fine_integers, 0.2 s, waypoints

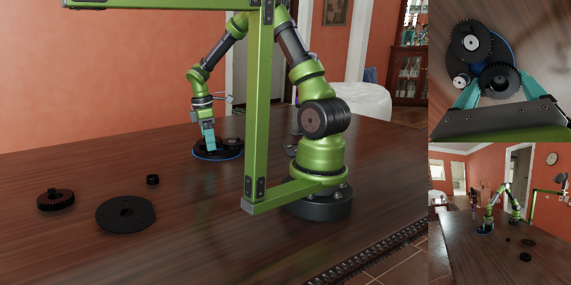R 405 51 810, -6 -14 -99, -92 40 0, 83. Camera -494 604 1175, 80 -51 -33, -54 -84 0
40542,5094,81038,16532,-25154,1222,8338

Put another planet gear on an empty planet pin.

40592,5227,81050,16540,-25160,1242,7340
